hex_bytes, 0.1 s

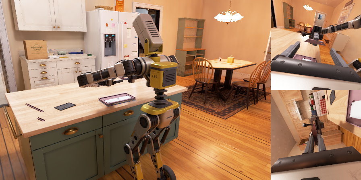R -103 400 1638, -77 0 -64, 0 100 0, 14. L -148 404 1598, 77 0 64, 64 0 -77, 103. Base. Camera 620, 1 30 95, 100 -2 0

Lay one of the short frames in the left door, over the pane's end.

800800800800800800FFF7FF7F68598028197F4105800800800
